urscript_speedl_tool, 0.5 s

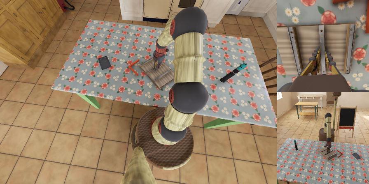R 166 823 620, 0 100 0, -58 0 82, 16. Base. Camera 1623, 0 91 40, 100 0 0

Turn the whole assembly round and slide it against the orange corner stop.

speedl(in_tool([0.000, 0.000, 0.000, 0.00, 0.00, 0.00]), a=5)
rq_move(254)
set_base([0.000, 0.000, 0.000])
